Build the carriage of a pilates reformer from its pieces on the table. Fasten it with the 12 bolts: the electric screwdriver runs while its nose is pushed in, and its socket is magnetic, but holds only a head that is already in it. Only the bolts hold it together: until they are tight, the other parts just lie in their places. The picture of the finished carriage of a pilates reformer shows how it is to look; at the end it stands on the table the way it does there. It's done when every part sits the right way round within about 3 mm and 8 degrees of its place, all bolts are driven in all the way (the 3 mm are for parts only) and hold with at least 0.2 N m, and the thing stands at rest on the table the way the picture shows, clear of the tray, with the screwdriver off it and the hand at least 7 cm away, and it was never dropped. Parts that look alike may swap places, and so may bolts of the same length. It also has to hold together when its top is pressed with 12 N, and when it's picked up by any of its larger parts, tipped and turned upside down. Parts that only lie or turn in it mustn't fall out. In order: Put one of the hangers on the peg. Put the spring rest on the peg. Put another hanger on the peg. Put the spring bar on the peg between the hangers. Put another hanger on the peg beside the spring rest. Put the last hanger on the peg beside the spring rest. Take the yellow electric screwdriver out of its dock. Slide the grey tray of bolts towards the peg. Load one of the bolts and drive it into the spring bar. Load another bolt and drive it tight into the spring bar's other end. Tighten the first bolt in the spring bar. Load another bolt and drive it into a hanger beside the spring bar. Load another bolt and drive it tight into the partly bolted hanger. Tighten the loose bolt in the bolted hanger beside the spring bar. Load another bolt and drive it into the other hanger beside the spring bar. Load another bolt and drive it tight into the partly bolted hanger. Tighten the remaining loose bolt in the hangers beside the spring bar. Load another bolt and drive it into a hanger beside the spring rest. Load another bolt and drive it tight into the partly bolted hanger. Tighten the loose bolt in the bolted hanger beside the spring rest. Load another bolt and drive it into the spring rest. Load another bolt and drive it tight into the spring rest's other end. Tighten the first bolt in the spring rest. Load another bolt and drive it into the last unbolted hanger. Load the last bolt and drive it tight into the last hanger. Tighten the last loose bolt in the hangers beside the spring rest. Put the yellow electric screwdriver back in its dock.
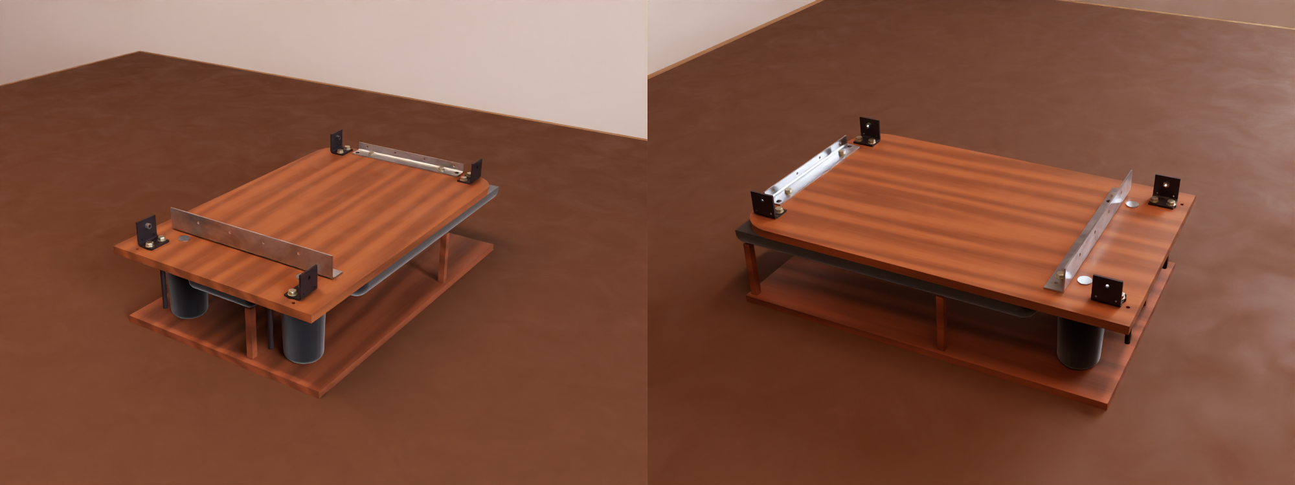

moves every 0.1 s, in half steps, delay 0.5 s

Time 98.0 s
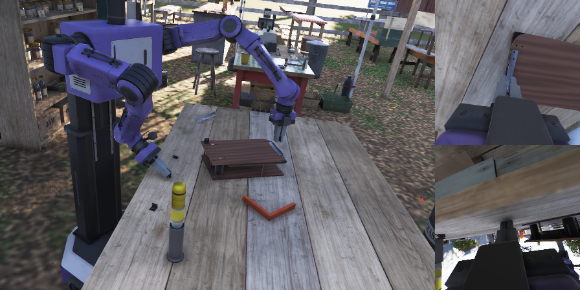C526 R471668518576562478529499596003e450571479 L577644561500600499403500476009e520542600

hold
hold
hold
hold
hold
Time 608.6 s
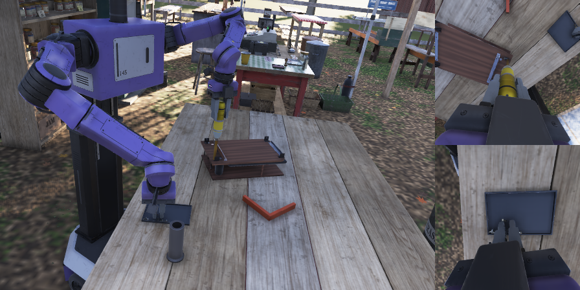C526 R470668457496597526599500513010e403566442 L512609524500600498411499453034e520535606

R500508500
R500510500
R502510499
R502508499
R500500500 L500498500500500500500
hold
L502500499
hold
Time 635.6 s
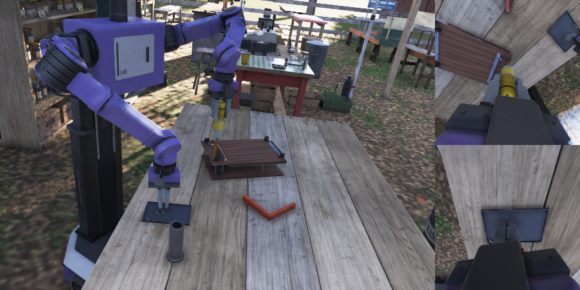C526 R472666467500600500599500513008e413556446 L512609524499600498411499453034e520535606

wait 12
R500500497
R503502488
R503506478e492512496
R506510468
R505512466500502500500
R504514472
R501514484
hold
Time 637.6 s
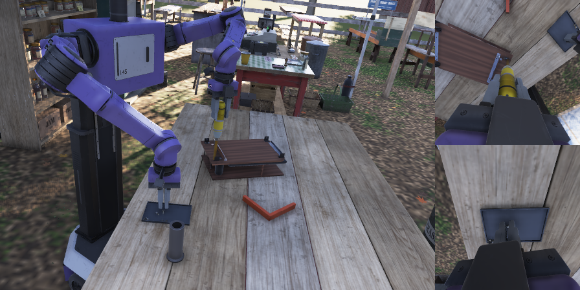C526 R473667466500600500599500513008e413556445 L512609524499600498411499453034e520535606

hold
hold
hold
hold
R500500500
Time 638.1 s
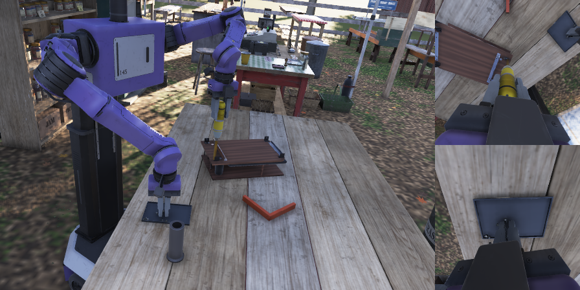C526 R473670460500600500599500513008e412559445 L512609524499600498411499454034e520535606

R500504500
R499508498
R497512500
R499498498
hold
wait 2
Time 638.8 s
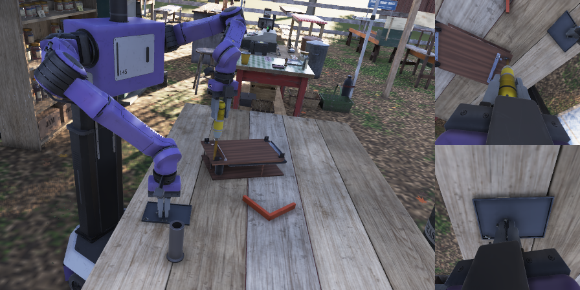C526 R474670460500600500599500513008e412559445 L512609524499600498411499453034e520535606

hold
hold
R498502501
R498504501
R498508501
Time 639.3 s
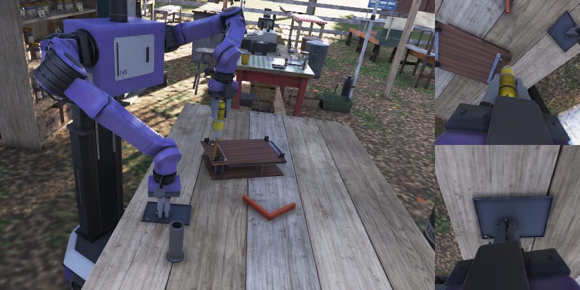C526 R473670460500600500599500513008e412559445 L512609524499600498411499453034e520535606

R498512501
R500498500
R500498500
hold
hold
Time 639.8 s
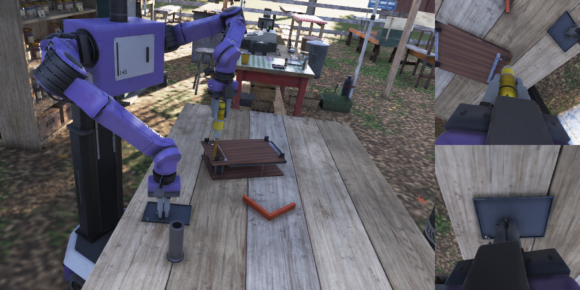C526 R473670460500600500599500513008e412559445 L512609524499600498411499453034e520535606

hold
hold
hold
R500504500
R500508500
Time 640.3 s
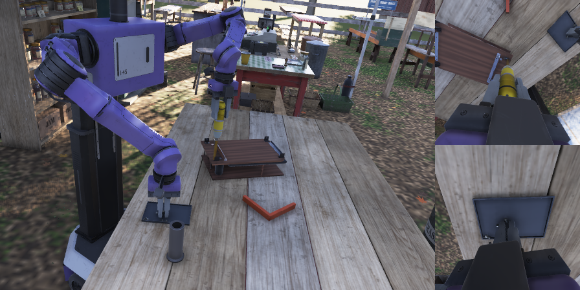C526 R473670460500600500599500513008e412559445 L512609524499600498411499453034e520535606

R498512501
R500500500
hold
hold
hold
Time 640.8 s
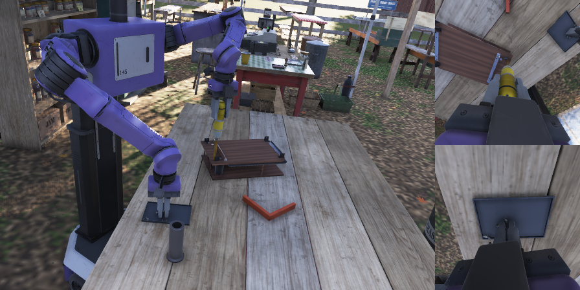C526 R473670460500600500599500513008e412559445 L512609524500600498411499454034e520535606

hold
hold
hold
hold
hold
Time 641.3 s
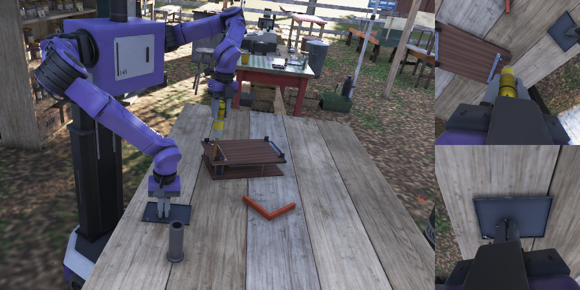C526 R473670460500600500599500513008e412558445 L512609524499600498411499453034e520535606

hold
hold
hold
hold
hold
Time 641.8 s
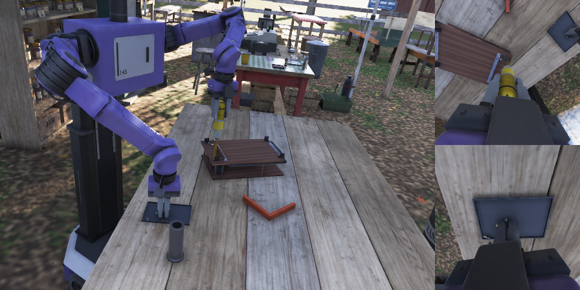C526 R473670460500600500599500513008e412559445 L512609524499600498411499453034e520535606

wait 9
R499494498
R497486500
R496470511
R494456529
R494462539
R493482538
R496506525
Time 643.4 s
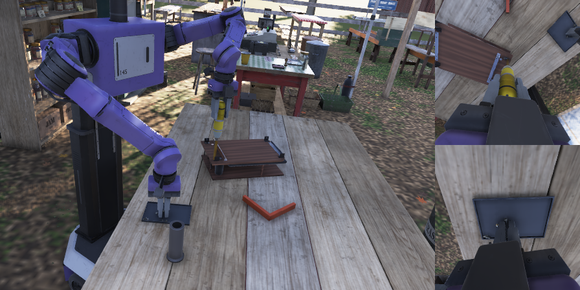C526 R473670460500600500599500513008e412558445 L512609524499600498411499454034e520535606

R498520514502502499500
R501520504
hold
hold
hold
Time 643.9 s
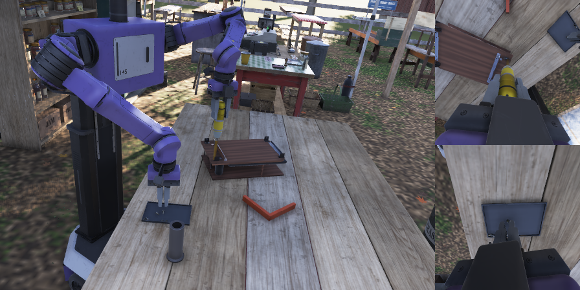C526 R472663465500600500599500513008e411553445 L512609524500600498411499454034e520535606

hold
hold
hold
hold
hold
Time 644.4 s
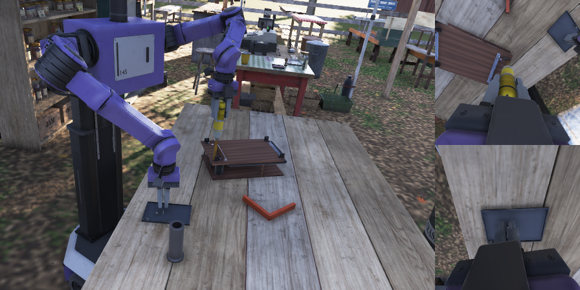C526 R472666467501600501599499512008e413555446 L512609524499600498411499453034e520535605

hold
hold
hold
hold
hold
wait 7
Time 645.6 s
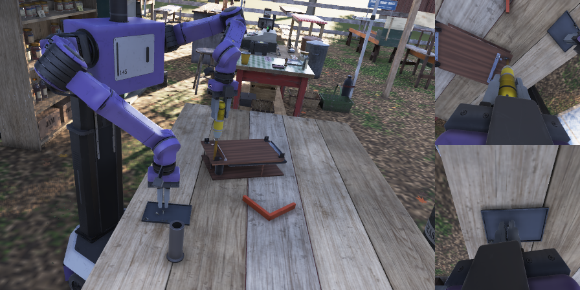C526 R472666467501600501599499512008e413555446 L512609524499600498411499453034e520535606

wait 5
R499500496500498500500
R500502487500496500500
R502506476498494501500e492512496
R505508466498492501500
R505512466
R504516475500496500500
R502514486
R501508494500498500500
hold
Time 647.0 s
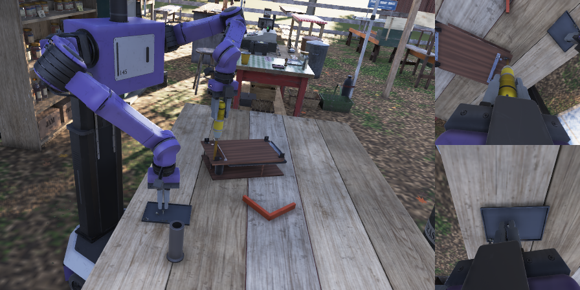C526 R472666465501600500599499514008e412555445 L512609524499600498411499454034e520535606

R500500500
hold
hold
R500502500
R500504500
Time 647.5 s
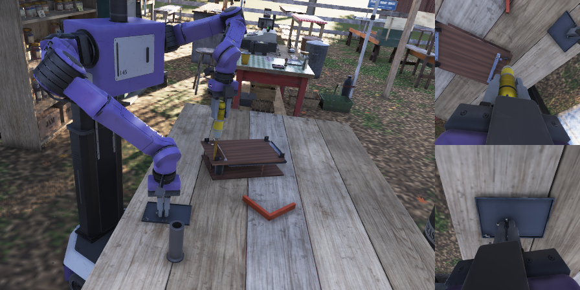C526 R473669460500600500599500517008e412558445 L512609524499600498411499454034e520535606

R498506501
R498508501
R500500500
hold
hold
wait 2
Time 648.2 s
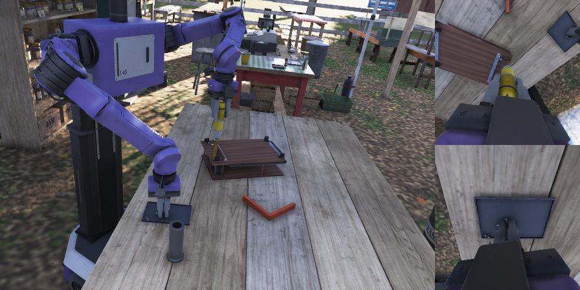C526 R473670460500600500599500517008e412559445 L512609524500600498411499453034e520535606

hold
hold
R498502501
R498506501
R498510501
R500500500
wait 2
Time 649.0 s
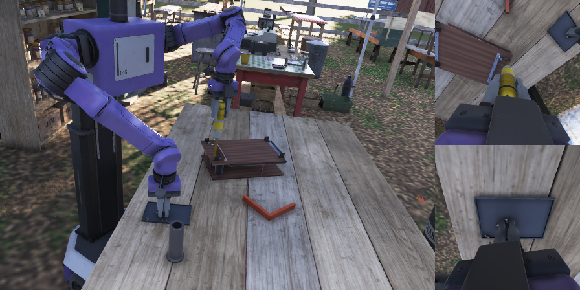C526 R473670460500600500599500517008e412558445 L512609524500600498411499453034e520535606

hold
hold
hold
hold
R498502501
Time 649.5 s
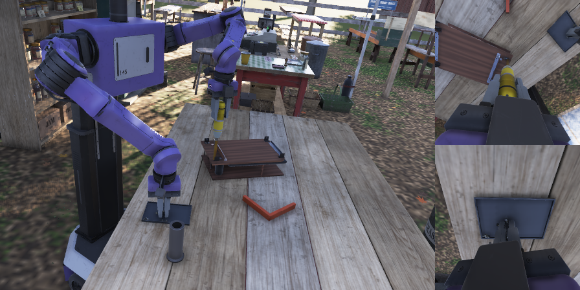C526 R473670460500600500599500517008e412558445 L512609524500600498411499454034e520535606

R498504501
R498508501
R500512500
R500500500
hold
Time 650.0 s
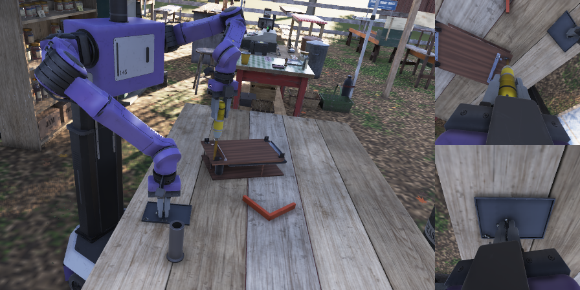C526 R473670460500600500599500517008e412558445 L512609524500600498411499453034e520535606

R500498500
hold
hold
hold
hold
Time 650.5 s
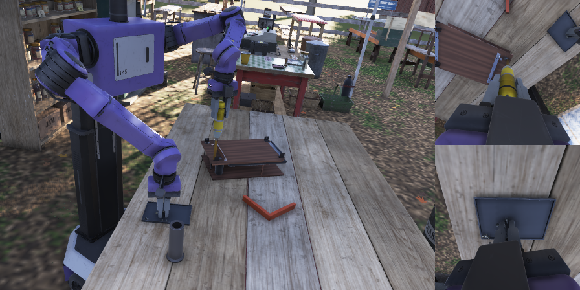C526 R473670460500600500599500517008e413559445 L511609524500600498411499454034e520535606

hold
hold
hold
hold
hold
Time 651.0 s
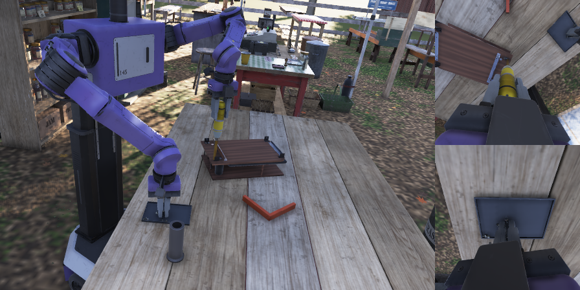C526 R473670460500600500599500517008e412558445 L512609524500600498411499454034e520535606

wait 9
R498496501
R497488500
R496476508
R495460524
R494462535
R493478538
R493504528500500500500
R498520517
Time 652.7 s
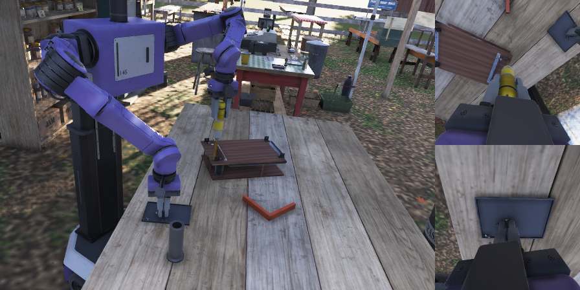C526 R473669460500600500599500517008e412558445 L512609524499600498411499453034e520535606

R500520507
R501512502
hold
hold
R498500501
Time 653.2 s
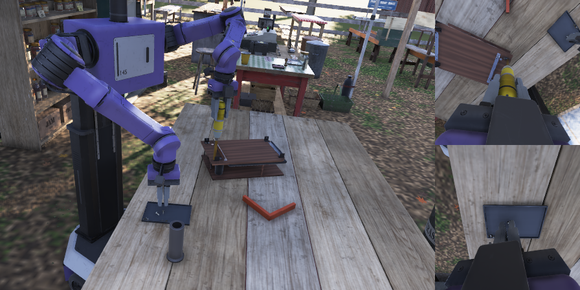C526 R472664466500600500599500517008e412553445 L512609524500600498411499454034e520535606

hold
hold
hold
hold
hold
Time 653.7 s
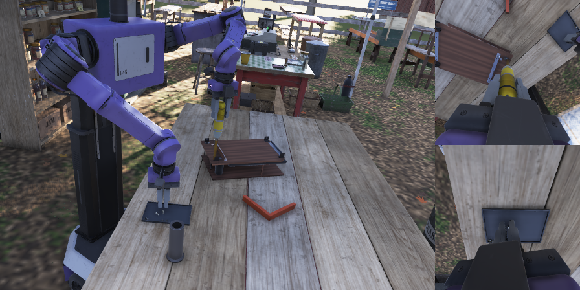C526 R472666467500600500599500517008e413555446 L512609524499600498411499454034e520535606

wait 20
R500500497
R503502490
R504504482
R506508471e492514496
R506510465
R504514472
R504514482500498500500
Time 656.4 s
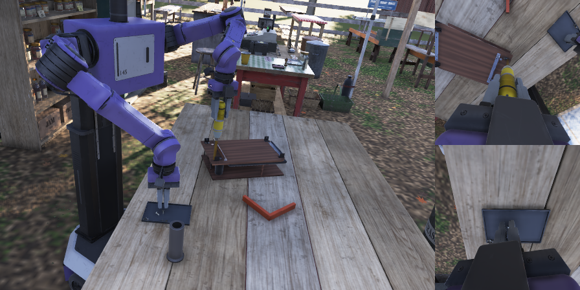C526 R472667467500600500599500517008e413555446 L512609524499600498411499453034e520535606

R502510493
hold
hold
hold
hold
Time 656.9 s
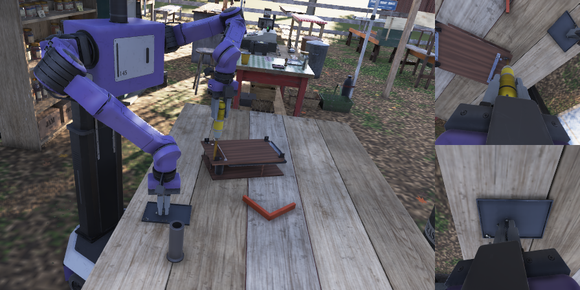C526 R473669461500600500599500517008e412557445 L512609524500600498411499454034e520535606

hold
R500502500
R500504500
R497508500
R497510500
R500500500
R499498498
hold
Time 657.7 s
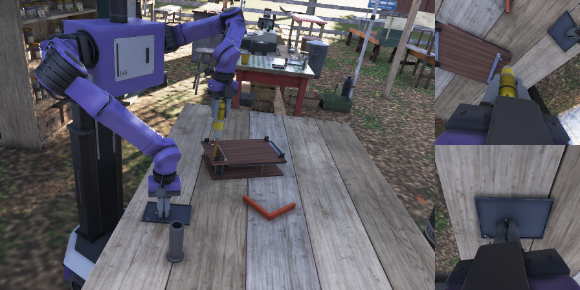C526 R473670460500600500598500518008e412558445 L512609524499600498411499454034e520535606

hold
R498500501
hold
hold
R500504500
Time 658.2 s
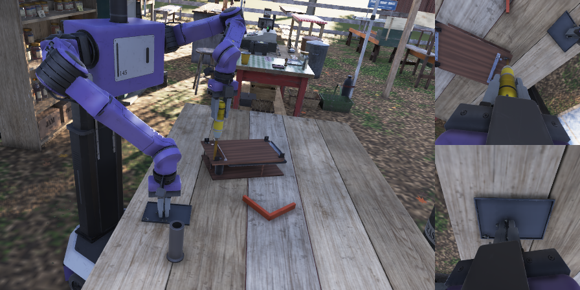C526 R474670460500600500598500518008e413558445 L512609524500600498411499453034e520535606

R500508500
R500512500500502500500
R499498498500500500500
hold
hold
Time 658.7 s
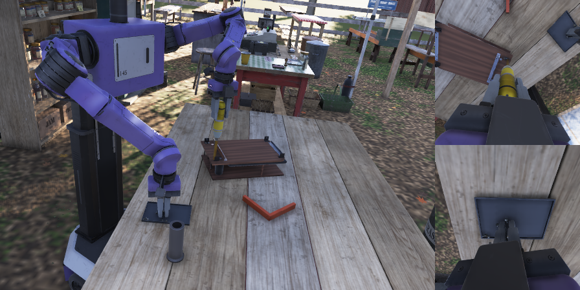C526 R473670460500600500598500518008e413558445 L512609524500600498411499454034e520535606

R499494498
hold
hold
hold
R500502500
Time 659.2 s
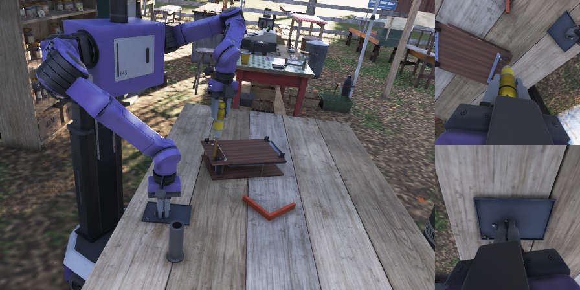C526 R473671460500600500598500518008e413558445 L512609524499600498411499453034e520535606

R500506500
R500508500500502500500
R500506500
R500500500500500500500
hold
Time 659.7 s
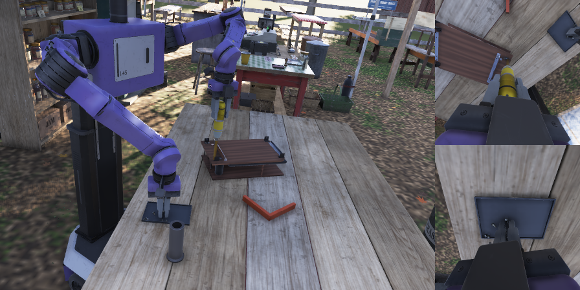C526 R473670460500600500598500518008e413558445 L512609524499600498411499453034e520535606

hold
hold
hold
hold
R500500500500500500497
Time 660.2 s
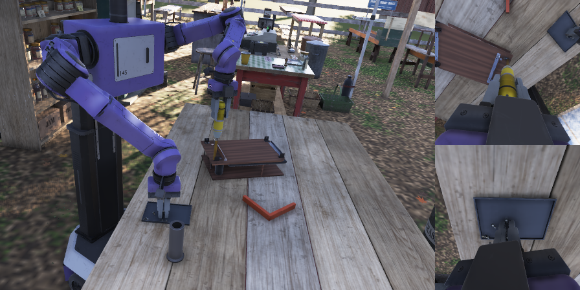C526 R473671460500600500598500518008e413558446 L512609524500600498411499454034e520535606

hold
R500500500500500500497
hold
hold
R500500500500500500505
hold
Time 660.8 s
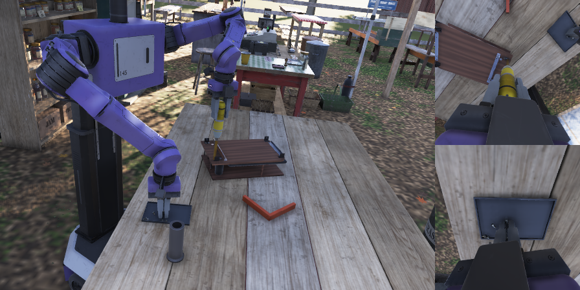C526 R473671460500600500598500518002e413558446 L512609524500600498411499453034e520535606

hold
hold
hold
hold
hold
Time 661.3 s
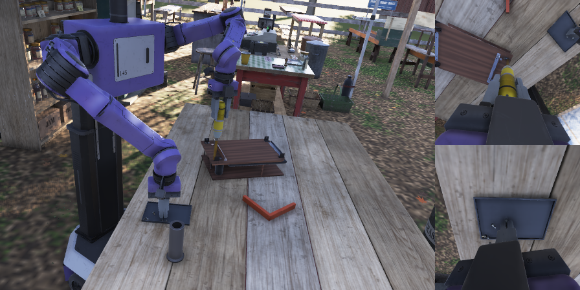C526 R473671460500600500598500518002e413558446 L512609524500600498411499453034e520535606

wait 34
R500494500500500500490
R499484498 L498500501
R503466500499502498500 L498502501
R511446504499506496500 L500504503
R528428514500514490500 L500506503
R549418526501522484500e492458503
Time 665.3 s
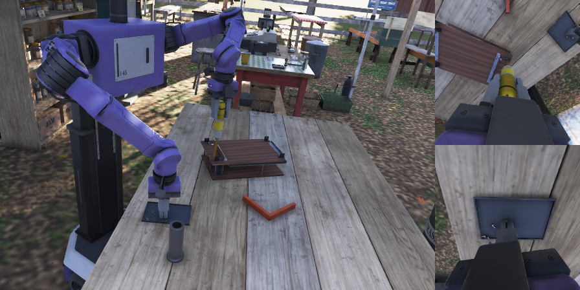C526 R473671460500600500598500518002e413558446 L512609524500600498411499453034e520535606

R563416538500530480500 L501508502
R564418549500532477500 L501508502
R553424560502534473500e503456510 L501510502
R537432570505534474500 L501510502
R522442579507536472500 L500510503
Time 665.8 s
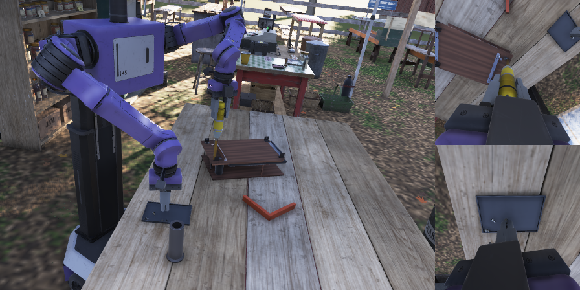C526 R475662461503600500599497514001e411553445 L511609524500600498411499454034e520535606

R507452590508534474500e500464513
R496462598511534474500
R489470606514534475500
R484476612516534475500e516494508
R482484616518534477500
